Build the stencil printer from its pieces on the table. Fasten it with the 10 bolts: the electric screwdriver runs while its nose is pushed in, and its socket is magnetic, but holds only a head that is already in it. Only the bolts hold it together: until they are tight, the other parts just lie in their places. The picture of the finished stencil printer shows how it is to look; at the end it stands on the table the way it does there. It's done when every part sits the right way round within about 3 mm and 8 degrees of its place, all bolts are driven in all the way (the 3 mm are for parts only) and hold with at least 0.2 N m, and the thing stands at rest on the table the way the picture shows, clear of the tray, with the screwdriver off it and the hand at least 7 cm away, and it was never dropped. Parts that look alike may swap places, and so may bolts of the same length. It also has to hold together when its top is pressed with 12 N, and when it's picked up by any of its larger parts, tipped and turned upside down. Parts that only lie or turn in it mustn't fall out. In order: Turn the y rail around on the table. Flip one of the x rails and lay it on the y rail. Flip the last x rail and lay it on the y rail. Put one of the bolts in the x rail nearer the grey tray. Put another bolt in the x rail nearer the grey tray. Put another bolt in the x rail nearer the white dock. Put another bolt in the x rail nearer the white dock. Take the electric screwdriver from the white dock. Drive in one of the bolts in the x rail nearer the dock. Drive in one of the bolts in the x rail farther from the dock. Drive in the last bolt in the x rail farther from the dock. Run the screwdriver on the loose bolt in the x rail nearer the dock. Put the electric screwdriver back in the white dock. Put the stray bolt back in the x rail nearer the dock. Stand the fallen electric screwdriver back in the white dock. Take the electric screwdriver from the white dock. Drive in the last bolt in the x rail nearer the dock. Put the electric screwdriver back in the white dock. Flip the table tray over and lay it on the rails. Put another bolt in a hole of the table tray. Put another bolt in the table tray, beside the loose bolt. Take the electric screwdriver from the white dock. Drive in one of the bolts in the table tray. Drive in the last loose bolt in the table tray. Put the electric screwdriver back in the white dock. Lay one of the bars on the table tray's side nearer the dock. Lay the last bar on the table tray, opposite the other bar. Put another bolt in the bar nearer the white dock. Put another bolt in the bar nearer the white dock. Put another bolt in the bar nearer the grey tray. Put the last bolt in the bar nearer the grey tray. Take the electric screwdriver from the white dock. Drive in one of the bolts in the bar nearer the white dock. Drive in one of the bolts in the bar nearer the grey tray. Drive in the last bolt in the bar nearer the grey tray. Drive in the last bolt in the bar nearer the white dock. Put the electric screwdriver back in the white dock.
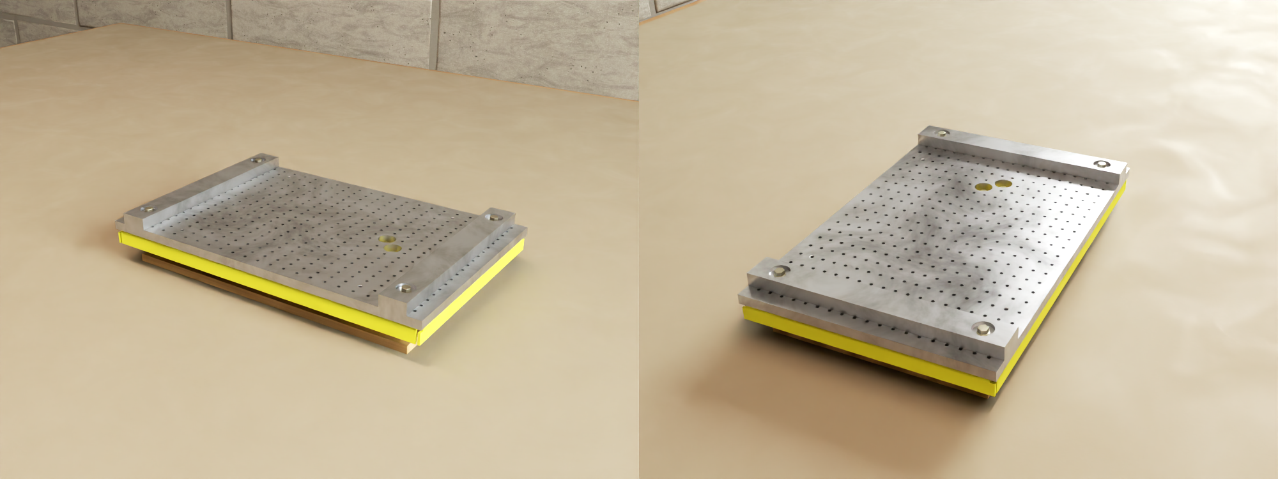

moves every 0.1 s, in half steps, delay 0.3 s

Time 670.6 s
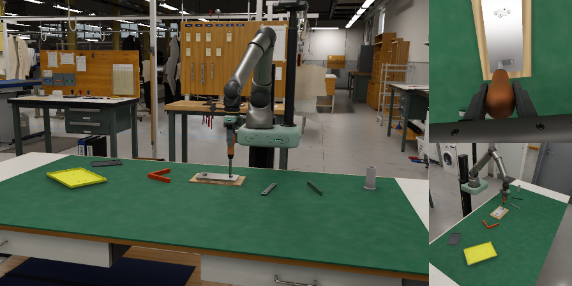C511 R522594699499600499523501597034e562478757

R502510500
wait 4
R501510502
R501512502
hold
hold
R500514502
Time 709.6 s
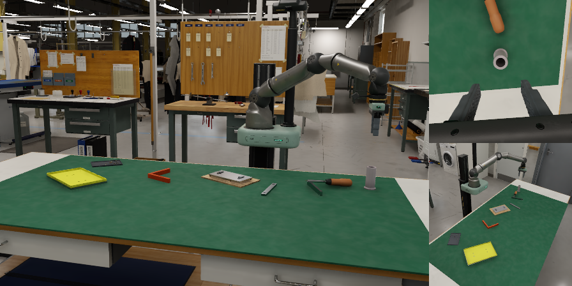C511 R669578680500600499523501597058e625507759

hold
hold
hold
hold
hold
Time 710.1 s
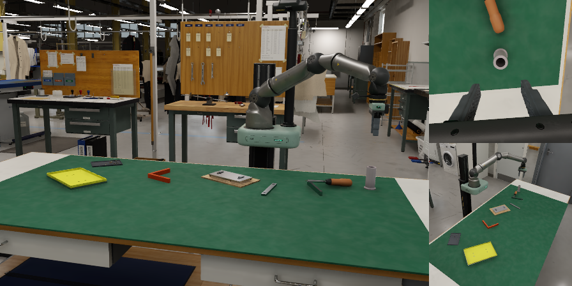C511 R669578680500600499523501597058e625507759

hold
hold
hold
hold
hold
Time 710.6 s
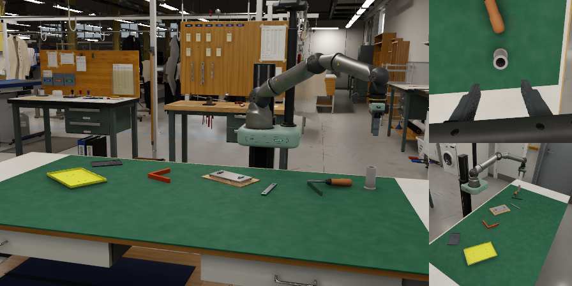C511 R669578680500600499523501597058e625507759

hold
hold
hold
hold
hold
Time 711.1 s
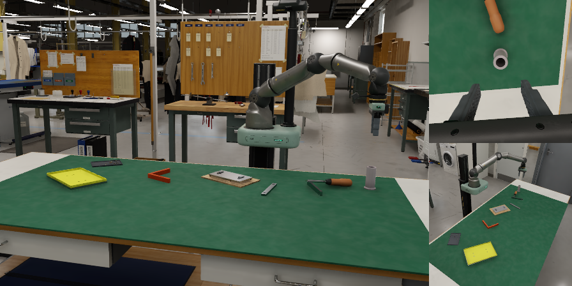C511 R669578680500600499523501597058e625507759

hold
hold
hold
hold
hold
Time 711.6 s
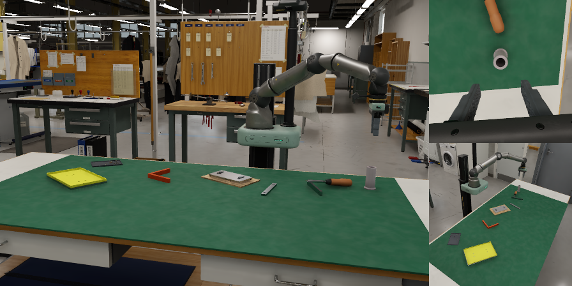C511 R669578680500600499523501597058e625507759

hold
hold
hold
hold
hold
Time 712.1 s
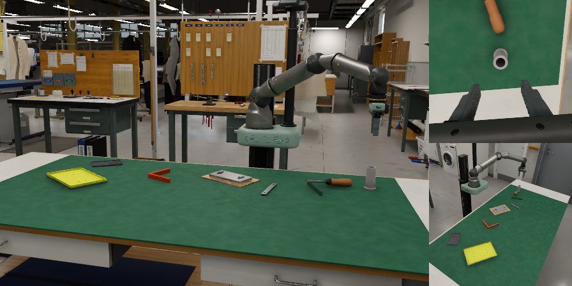C511 R669578680500600499523501597058e625507759

hold
hold
hold
hold
hold
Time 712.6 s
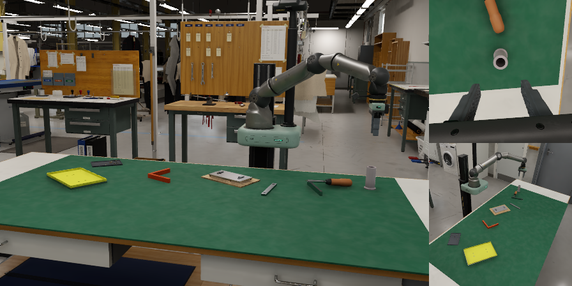C511 R669578680500600499523501597058e625507759

hold
hold
hold
hold
hold
